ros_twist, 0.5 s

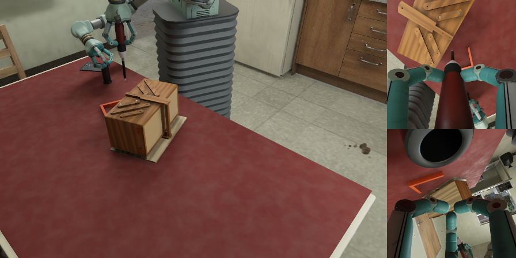R 498 64 140, -37 76 -53, -70 15 70, 9, tips 0 -13 133, 11 6 132, -11 6 133. L 462 392 365, 5 6 -100, 95 30 6, 26, tips 0 23 132, 18 -9 132, -18 -8 132. Base. Camera 634 1547 835, -29 -74 -61, -93 37 -1

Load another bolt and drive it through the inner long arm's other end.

right_twist: {linear: {x: 0.027, y: -0.097, z: -0.015}, angular: {x: -0.13, y: -0.56, z: 0.38}}
right_gripper: {position: 0.009}
right_thumb: {thumb_x: 0.000, thumb_y: 0.000, thumb_z: 0.000}
right_index: {index_x: 0.000, index_y: 0.000, index_z: 0.000}
right_middle: {middle_x: 0.000, middle_y: 0.000, middle_z: 0.000}
left_twist: {linear: {x: -0.058, y: 0.199, z: -0.013}, angular: {x: -0.07, y: 0.05, z: -0.18}}
left_gripper: {position: 0.012}
left_thumb: {thumb_x: 0.000, thumb_y: 0.000, thumb_z: 0.000}
left_index: {index_x: 0.000, index_y: 0.000, index_z: 0.000}
left_middle: {middle_x: 0.000, middle_y: 0.000, middle_z: 0.000}
cmd_vel: {linear: {x: 0.000, y: 0.000}, angular: {z: 0.000}}
